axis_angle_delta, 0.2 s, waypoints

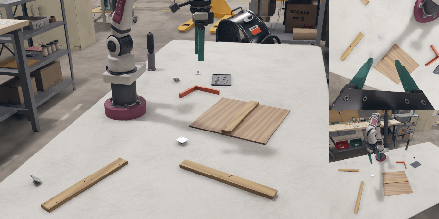R 348 -145 1071, 0 0 -100, -36 93 0, 66. Camera 624 -1317 1419, -30 86 -41, 95 31 -4

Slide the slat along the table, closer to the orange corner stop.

position: 3.5 5.4 -6.0; rotation: 0.01 -0.03 1.00 15.7; gripper: 6.2
